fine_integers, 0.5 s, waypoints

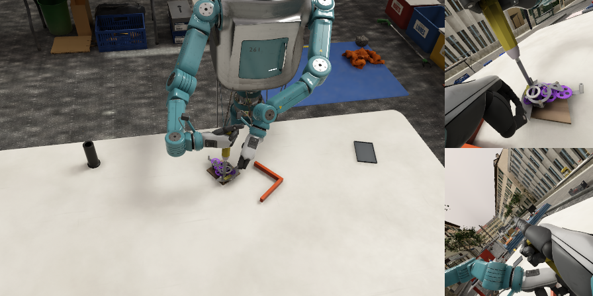R 552 -202 997, -58 82 0, 82 57 6, 0, tips 68 94 80, 22 36 66, 6 33 58. L 561 -188 797, -2 -27 -96, -93 35 -8, 0, tips 18 -40 106, 19 -51 107, 7 -45 63. Base. Camera 1457 -476 1876, -67 16 -72, 20 98 4
55190,-20206,99715,-7091,-14698,-7910,0,6776,9396,7956,2235,3637,6648,608,3301,5789,56077,-18771,79712,16621,-24380,3157,0,1754,-4015,10558,1935,-5063,10709,659,-4493,6293,0,0,0

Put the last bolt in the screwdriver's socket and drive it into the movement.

55177,-20236,98159,-7018,-14076,-7902,0,6403,9608,8017,2218,3893,5994,493,3793,5542,56167,-18856,79255,16618,-24371,3085,0,1754,-4351,10440,1992,-4684,10560,658,-4470,6302,0,1,0
